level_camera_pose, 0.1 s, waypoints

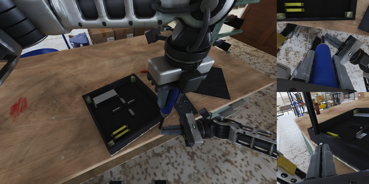R 95 426 183, -99 10 -1, -1 0 100, 2. L 77 235 182, 0 100 0, 94 0 35, 31. Base. Head -1 48. Camera 1266, 0 75 67, 100 0 0
R524607296401510499499500600002 L519559295500600500594500535031 B500500500 E500500

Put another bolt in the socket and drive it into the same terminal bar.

R524607296401511498498500600000 L519559295500600500594500535000 E496500
